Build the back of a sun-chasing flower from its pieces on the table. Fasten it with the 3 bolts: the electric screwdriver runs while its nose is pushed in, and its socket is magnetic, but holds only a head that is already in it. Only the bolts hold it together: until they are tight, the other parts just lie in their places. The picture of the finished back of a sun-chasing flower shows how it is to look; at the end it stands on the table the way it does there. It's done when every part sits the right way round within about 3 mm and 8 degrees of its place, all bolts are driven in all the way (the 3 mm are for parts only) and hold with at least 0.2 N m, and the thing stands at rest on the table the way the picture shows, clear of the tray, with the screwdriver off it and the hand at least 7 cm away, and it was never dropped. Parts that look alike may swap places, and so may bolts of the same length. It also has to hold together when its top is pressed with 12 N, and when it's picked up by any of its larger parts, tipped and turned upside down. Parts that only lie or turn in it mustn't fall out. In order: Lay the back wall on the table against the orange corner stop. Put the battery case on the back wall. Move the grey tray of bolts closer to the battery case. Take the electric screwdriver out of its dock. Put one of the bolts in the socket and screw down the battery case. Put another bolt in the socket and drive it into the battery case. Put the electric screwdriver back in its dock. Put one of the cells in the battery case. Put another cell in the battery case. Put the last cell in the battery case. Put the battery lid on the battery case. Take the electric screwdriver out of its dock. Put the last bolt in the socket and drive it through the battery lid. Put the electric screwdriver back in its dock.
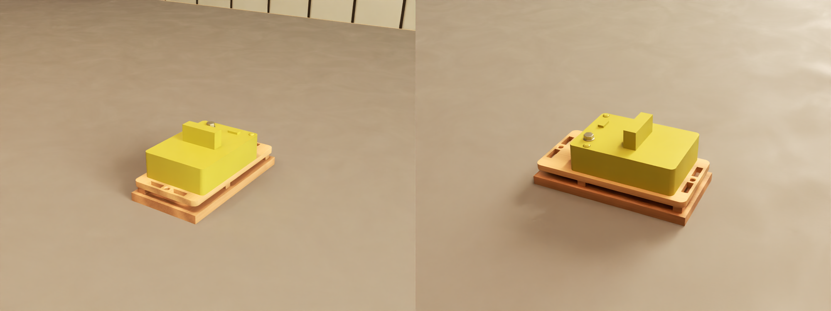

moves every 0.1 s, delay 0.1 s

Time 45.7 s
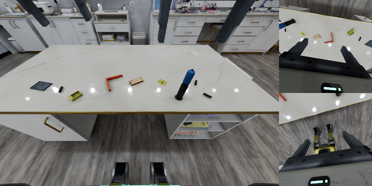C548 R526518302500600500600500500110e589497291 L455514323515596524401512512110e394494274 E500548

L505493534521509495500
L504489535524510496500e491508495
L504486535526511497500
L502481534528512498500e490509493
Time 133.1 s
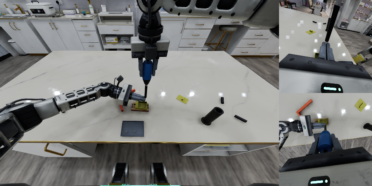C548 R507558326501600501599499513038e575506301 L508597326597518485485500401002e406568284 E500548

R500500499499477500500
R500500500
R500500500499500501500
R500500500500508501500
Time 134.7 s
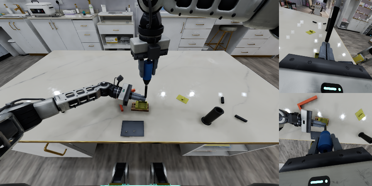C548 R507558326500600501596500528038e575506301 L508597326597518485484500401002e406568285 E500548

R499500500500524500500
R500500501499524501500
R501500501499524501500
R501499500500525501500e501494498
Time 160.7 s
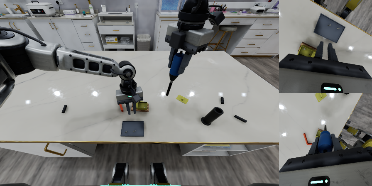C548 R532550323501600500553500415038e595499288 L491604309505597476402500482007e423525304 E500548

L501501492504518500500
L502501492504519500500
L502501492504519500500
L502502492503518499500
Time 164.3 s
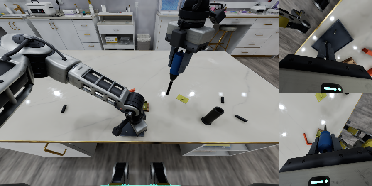C548 R532549323501600500553500415038e595499288 L495618294500600500447501585007e432529307 E500548

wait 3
L501500500
L501499500
hold
L501500500
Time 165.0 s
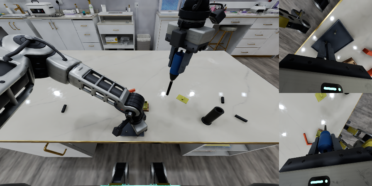C548 R532549323501600500553500415038e595499288 L495618294500600500447501585007e433530307 E500548

L501501500
hold
L500501500
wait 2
L500501500500501500493
hold
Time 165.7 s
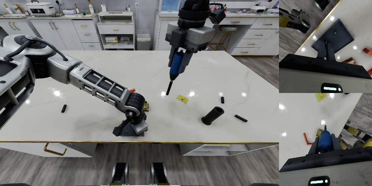C548 R532549323501600500553500415038e595499288 L496618294500600500447501585007e433530307 E500548

hold
hold
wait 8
R504499499 L500497499
R510499497 L500491499
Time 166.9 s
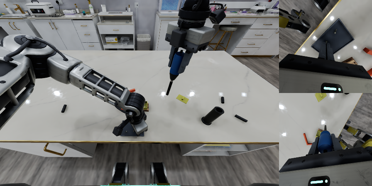C548 R532549323501600500553500415038e595499288 L496618294500600500448500585002e433530307 E500548

R519499495 L500480500
R526499493e521502484 L499471500
R526498493 L499467502499496502500
R519498495 L497468504498491504500
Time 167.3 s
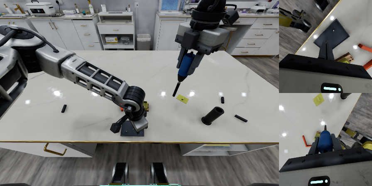C548 R541549321500600500553500415038e601500284 L495609294500600500448500585002e431525306 E500548

R510499498 L497477507496488505500
L496487508495485506500
L496495507494484506500
L496498506494484506500e504499501
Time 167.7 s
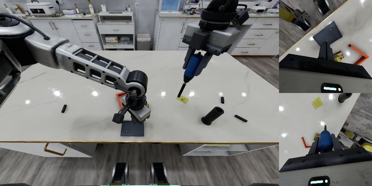C548 R545549320501600500553500415038e605501281 L494600297493600493432501573002e431520306 E500548

L496500507494484506500
L496501507494484506500
L496501507493484505500
L497500507493484504500
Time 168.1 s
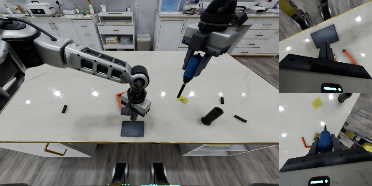C548 R545550320501600500553500415038e605501281 L492601300488597481416500555002e432521306 E500548

L497500507493484503500
L497500506492483503500
L497500506492483503500
L497500507492484503500
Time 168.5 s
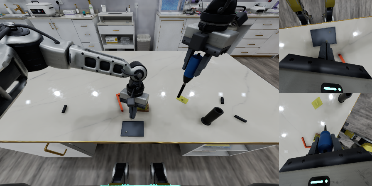C548 R545550320501600500553500415038e605501281 L491601303489594467405501532002e431524306 E500548

L498500507492484502500
L498499507492484501500
L498499506492484501500
L499499506492484500500e495505499
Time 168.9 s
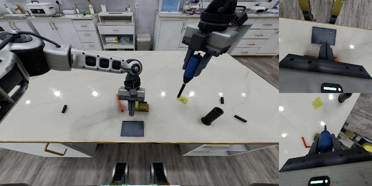C548 R545550320501600500553500415038e605501281 L490601306496589454400500509002e429528306 E500548

L499500507492484500500
L500500508491484499500
L500499507491484499500
L500500508492483498500
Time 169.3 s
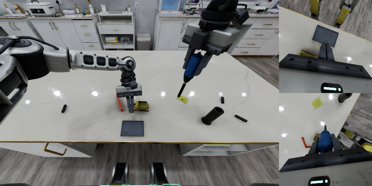C548 R545549320501600500553500415038e605501281 L490600309509582443401501485002e427530306 E500548

R497499500 L500499508492483498500
R492499501 L500499508492484497500
R482498504 L499499508492484497500
R472497507 L500500508493484496500
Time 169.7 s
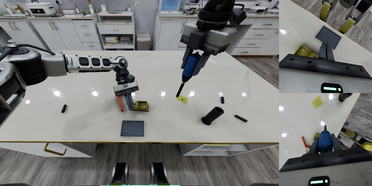C548 R543549320501600500553500415038e604501281 L490599312527574438408500461002e422534304 E500548

R462497509 L500500509493484496500
R456497510e464490521 L500499509493483495500
R453498511 L500499510493483495500
R452499511 L500499511493484495500
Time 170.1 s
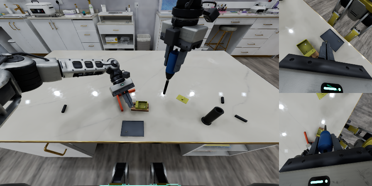C548 R526548324501600500553500415038e591498290 L490599316547565440421500439002e417539302 E500548

R453499511 L501499511494484494500
R454498511e458496513 L501498511495483493500e486506492
R462502508 L499499511495484493500
R472507505 L499499511495484493500
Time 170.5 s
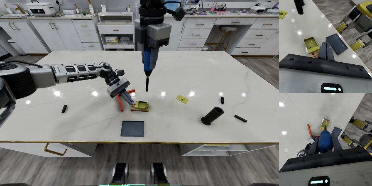C548 R506549329501600500553500415038e573497297 L490599321566555448438501422002e411543299 E500548

R485511503 L500499511495484493500
R495511501500500501500 L500498512496483493500
R500507500 L500498512496484493500
L501498512497484492500
